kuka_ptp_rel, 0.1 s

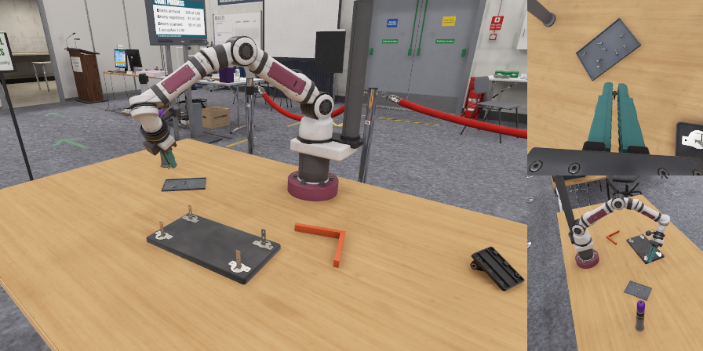R joints 23 52 69 -62 97 -44, 350 -290 896, -49 -36 -79, -13 93 -34, 6. Camera 907 504 1232, -73 -57 -38, -62 79 0

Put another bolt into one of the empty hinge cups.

PTP_REL {A1 -2.25, A2 1.25, A3 -1.03, A4 -2.49, A5 2.68, A6 -2.56}
GRIP(0.0)
